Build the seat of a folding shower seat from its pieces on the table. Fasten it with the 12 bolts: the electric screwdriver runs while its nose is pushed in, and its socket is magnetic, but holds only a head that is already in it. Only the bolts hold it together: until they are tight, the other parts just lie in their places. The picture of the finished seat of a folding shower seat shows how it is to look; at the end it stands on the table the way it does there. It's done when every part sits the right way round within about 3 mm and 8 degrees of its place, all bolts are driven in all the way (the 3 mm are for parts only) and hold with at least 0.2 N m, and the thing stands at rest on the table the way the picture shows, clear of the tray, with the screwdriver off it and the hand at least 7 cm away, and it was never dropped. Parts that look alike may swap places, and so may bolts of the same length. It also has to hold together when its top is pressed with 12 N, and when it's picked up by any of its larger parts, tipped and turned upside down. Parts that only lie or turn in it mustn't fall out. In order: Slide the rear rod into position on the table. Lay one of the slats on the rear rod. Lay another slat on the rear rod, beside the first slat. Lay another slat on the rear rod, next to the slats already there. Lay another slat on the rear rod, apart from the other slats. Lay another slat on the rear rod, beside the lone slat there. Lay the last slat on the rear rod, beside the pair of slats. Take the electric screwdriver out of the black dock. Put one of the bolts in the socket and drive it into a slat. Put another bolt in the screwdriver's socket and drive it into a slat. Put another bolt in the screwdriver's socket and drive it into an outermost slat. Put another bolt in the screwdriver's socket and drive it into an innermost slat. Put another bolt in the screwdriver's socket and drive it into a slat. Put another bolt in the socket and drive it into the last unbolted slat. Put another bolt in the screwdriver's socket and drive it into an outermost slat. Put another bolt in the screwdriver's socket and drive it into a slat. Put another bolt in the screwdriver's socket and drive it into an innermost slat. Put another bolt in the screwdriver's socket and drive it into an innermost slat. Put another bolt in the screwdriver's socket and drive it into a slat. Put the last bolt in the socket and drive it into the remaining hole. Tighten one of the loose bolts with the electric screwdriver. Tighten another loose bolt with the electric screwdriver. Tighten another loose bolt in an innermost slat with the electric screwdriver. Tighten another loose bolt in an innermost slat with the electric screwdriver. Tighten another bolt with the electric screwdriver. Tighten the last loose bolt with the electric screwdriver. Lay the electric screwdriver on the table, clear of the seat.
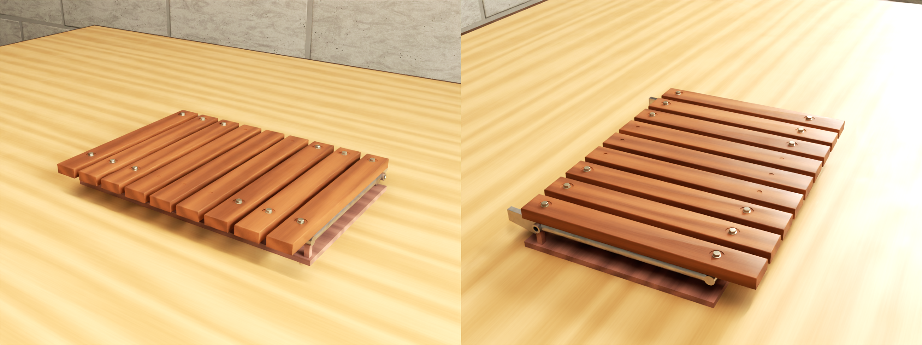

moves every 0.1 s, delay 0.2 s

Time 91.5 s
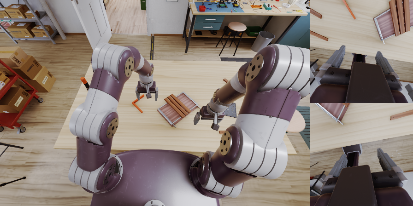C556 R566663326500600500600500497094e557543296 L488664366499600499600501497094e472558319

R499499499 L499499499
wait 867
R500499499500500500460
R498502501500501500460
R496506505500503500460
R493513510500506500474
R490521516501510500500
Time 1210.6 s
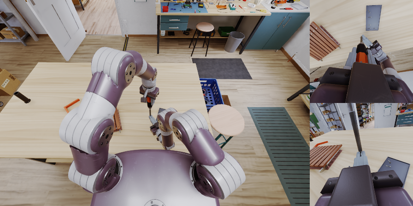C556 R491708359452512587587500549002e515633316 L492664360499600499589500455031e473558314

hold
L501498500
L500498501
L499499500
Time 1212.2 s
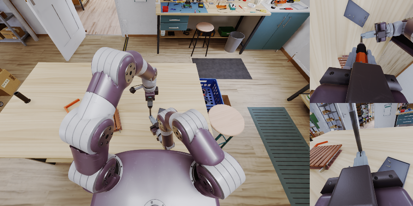C556 R491709359452512587587500549002e515633316 L492664359500600499499499400031e473558313

L501499499500448500500
L501500499500447500500
L500499500500448499500
L500498500500464499500
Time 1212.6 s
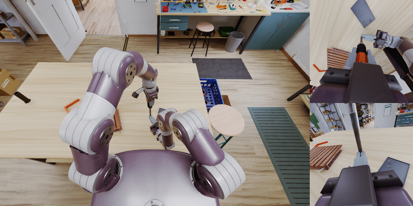C556 R491708359452512587587500549002e515633316 L492665360499600499562500421031e474559314

L500498499500486499500
hold
hold
hold
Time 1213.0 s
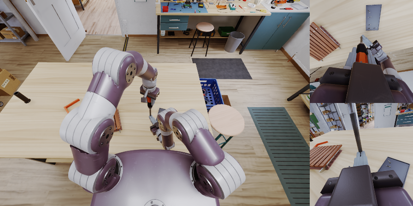C556 R491708359452512587587500549001e515633316 L492665360499600499589500454031e474559314

hold
hold
hold
L501497499
L500497500
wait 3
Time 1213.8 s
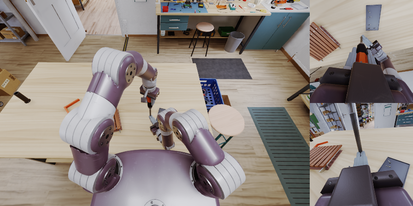C556 R491708359452512587587500549001e515633316 L492665360499600498589500454031e473559314

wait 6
R500500499500500500519
hold
hold
hold
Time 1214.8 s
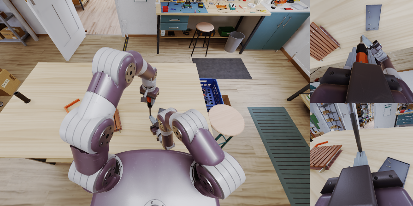C556 R491709359452512587587500549020e515634316 L492665360500600499589500454031e473558314

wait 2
R501499498
R502498495
R504498492 L500497498
R507500491498501501500 L499496498500499500500
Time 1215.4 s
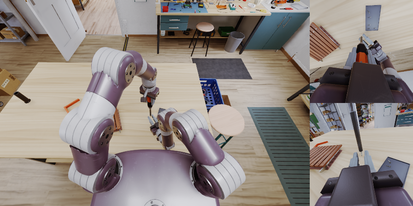C556 R492708359452512587587500549020e515633316 L492665360500600499589500454031e473559314

R510501493494502503492 L495495498
R512504500489505505500 L488495496500498501500
R512507508484507508500 L479496493500497501500
R511510518479510511500 L468498490500496500500
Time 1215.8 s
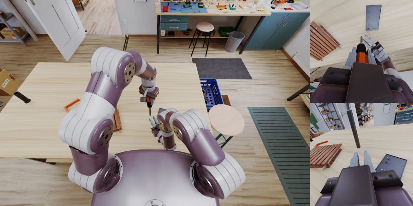C556 R494709356453515587588504547012e516632316 L491664360500600499589499455031e473558313

R511512524476512512500 L460500488500494500500
R510511524475514513500 L455502488500493500500
R509509520474515513500 L454504489500493501500
R507508517474515513500 L454505488499492501500
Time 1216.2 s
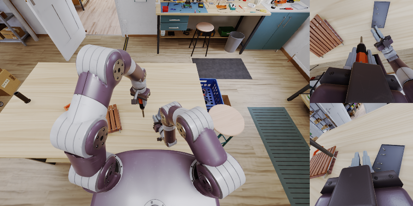C556 R500714365463537585591534525012e519623322 L475664356500600499592499462031e463554310

R505507515474516513500 L453505486499491501500
R506505513475517512500 L453505486500490501500
R508504511476519511500 L453505486500490501500
R509504509477520510500 L452505485500490501500
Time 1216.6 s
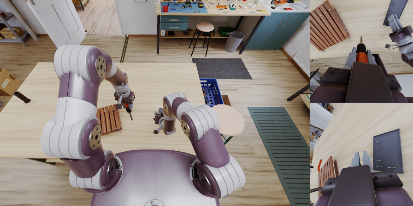C556 R503718373472562573582555485012e521612327 L455667351500600499597499474031e452553309

R509505507477521509500 L452504486500489500500
R509509505477522508500 L453504487499489501500
R508509504478523506500 L454505488499489501500
R508503502479523505500 L454506489500490501500
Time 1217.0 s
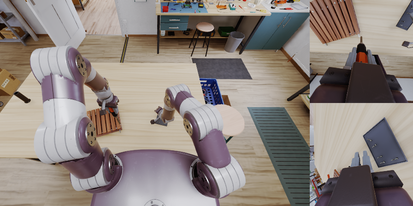C556 R507721377481581555562554442012e523606330 L434669345502600499600498491031e440554308

R507497501480523504500 L456505490500491501500
R506495500484519503500e501493510 L464503491500492501500
R505495498487515502500e499493513 L471501492500494501500e483505498
R506495498489514501500 L474501493500495501500
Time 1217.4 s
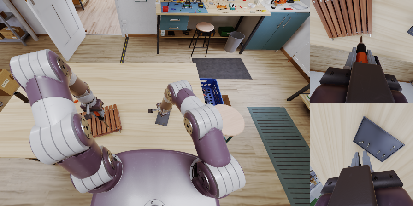C556 R510722378490594533532535412012e524603333 L414673341502600499600498505031e429557307

R507493498488517500500 L469502492500494501500
R507488500485521499500 L459504489500493501500
R506493499485520498500 L453506488500492501500
R505502498488517498500 L452505489500492501500
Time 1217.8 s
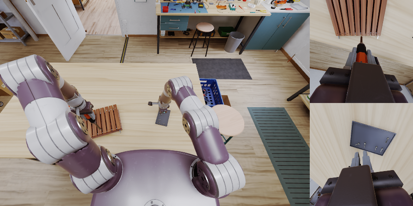C556 R512720378495599516507517402012e525602336 L400675338501600499599499515031e420561305

R504510499492512498500 L454505488500493501500
R502514499496506499500 L456506488500494501500
R501514499499502500500 L461507489500496501500
R501511498 L468506490500497501500
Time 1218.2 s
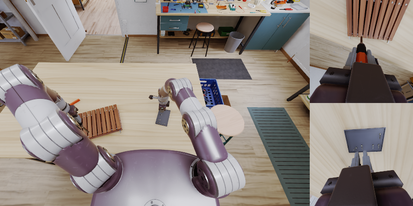C556 R514722378500600500484500401012e526610337 L380679333502600499597499526031e408567303

R501506498500500500500 L479506493500497501500
L489504496
L496502498
hold
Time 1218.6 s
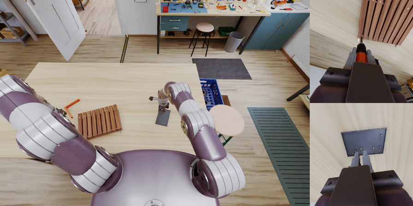C556 R514726378500600499483499401012e526613337 L367682330501600499595499531031e402572302

hold
hold
hold
hold
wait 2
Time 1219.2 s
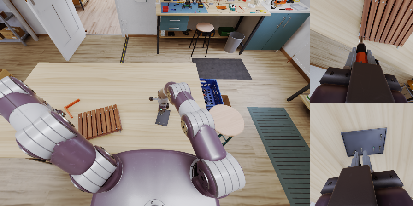C556 R514726378500600499483499401012e526613337 L366683329501600499595499531031e402573302

hold
hold
hold
hold
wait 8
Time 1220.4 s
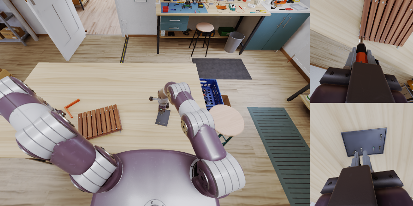C556 R514726378500600499483499401012e526613337 L366683329501600499595499531031e402573302

hold
hold
hold
hold
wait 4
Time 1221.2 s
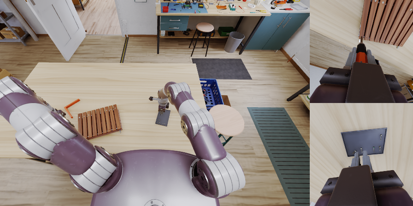C556 R514726378500600499483499401012e526613337 L366683329501600499595499531031e402573302

hold
hold
hold
hold
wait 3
